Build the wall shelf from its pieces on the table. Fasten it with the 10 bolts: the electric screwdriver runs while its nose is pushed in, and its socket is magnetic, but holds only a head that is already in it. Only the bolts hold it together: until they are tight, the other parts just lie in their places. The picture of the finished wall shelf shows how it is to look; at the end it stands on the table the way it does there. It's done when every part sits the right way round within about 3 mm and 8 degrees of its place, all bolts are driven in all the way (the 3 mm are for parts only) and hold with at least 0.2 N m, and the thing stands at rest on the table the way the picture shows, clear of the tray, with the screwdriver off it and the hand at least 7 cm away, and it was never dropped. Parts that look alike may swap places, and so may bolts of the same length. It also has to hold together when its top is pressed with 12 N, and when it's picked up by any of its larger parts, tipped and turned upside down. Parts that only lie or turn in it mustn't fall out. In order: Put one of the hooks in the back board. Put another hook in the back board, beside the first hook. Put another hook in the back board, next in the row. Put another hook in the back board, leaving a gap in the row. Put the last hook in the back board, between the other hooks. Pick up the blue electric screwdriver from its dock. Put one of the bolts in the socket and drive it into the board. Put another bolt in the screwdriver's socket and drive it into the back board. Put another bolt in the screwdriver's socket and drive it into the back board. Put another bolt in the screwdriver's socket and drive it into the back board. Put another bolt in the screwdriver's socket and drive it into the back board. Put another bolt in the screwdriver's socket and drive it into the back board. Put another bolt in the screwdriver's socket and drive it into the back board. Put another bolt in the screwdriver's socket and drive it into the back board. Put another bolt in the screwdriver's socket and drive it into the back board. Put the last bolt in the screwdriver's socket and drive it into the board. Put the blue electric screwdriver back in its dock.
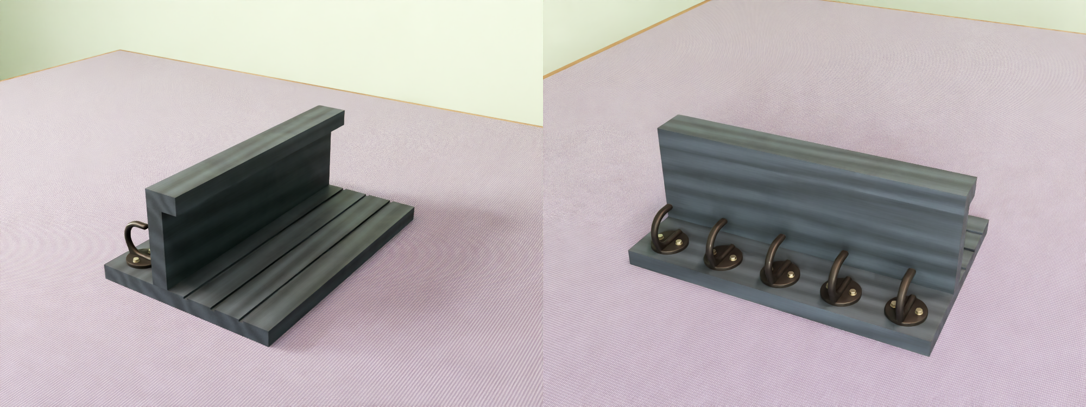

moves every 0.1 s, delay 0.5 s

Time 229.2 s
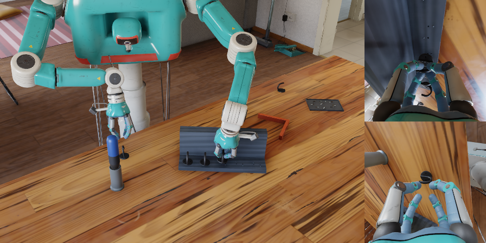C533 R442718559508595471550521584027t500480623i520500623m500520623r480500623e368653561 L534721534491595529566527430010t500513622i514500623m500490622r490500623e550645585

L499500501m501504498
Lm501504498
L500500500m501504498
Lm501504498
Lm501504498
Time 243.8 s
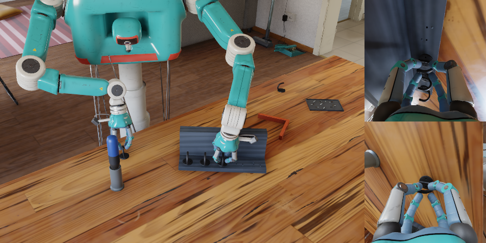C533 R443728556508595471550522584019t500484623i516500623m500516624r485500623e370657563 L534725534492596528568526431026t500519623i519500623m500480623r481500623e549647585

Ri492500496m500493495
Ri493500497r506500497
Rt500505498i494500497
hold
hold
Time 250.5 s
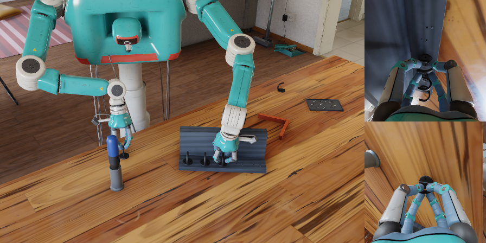C533 R443728556508595471550522584010t500487623i512500623m500511623r489500623e370657563 L534725534492596528568526431026t500519623i519500623m500480623r481500623e549647585

Ri493498497m501494497r506498497
Ri493498496m501494497r506498497
Ri493498496m501494497r506498497
Ri493498497m501494497r506498497
Ri493498497m501494497r506498497
Ri493498497m501494497r506498497
Ri493498497m501494497r506498497
Ri493498497m501494497r506498497
Ri493498497m501494497r506498497
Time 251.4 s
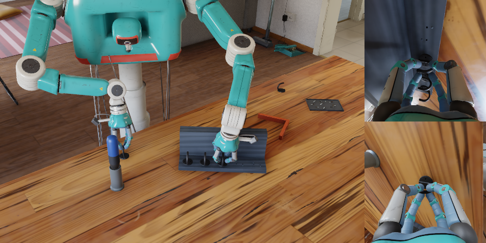C533 R443728556508595471550522584010t500487623i512500623m500511623r489500623e370657563 L534725534492596528568526431026t500519623i519500623m500480623r481500623e549647585

Ri493498497m501494497r506498497
Ri493498496m501494497r506498497
Ri493498496m501494497r506498497
Ri493498497m501494497r506498497
Ri493498497m501494497r506498497
Ri493498497m501494497r506498497
Ri493498497m501494497r506498497
Ri493498497m501494497r506498497
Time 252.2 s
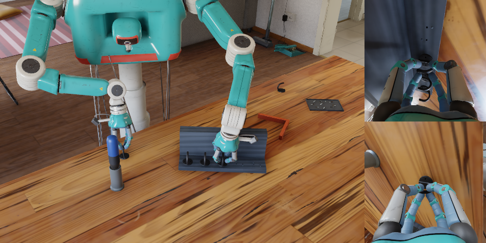C533 R443728556508595471550522584010t500487623i512500623m500511623r489500623e370657563 L534725534492596528568526431026t500519623i519500623m500480623r481500623e549647585

Ri493498497m501494497r506498497
Ri493498496m501494497r506498496
Ri493498496m501494497r506498496
Ri493498497m501494497r506498497
Ri493498497m501494497r506498497
Ri493498497m501494497r506498497
Ri493498496m501494497r506498497
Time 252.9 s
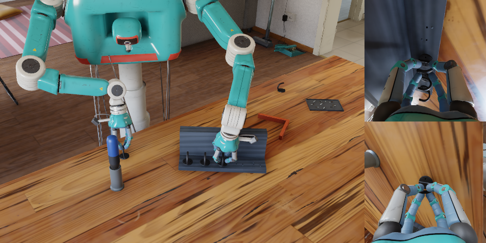C533 R443728556508595471550522584010t500487623i512500623m500511623r489500623e370657563 L534725534492596528568526431026t500519623i519500623m500480623r481500623e549647585

Ri493498496m501494497r506498497
Ri493498497m501494497r506498497
Ri493498497m501494497r506498497
Ri493498497m501494497r506498497
Ri493498496m501494497r506498497
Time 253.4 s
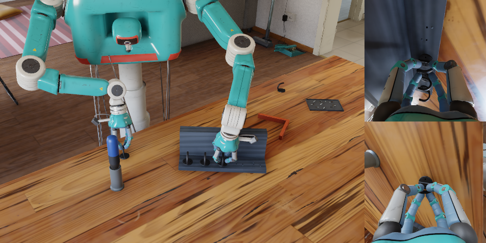C533 R443728556508595471550522584010t500487623i512500623m500511623r489500623e370657563 L534725534492596528568526431026t500519623i519500623m500480623r481500623e549647585

Ri493498497m501494497r506498498
Ri493498497m501494497r506498498
Ri493498497m501494497r506498497
Ri493498497m501494497r506498497
Ri493498497m501494497r506498497
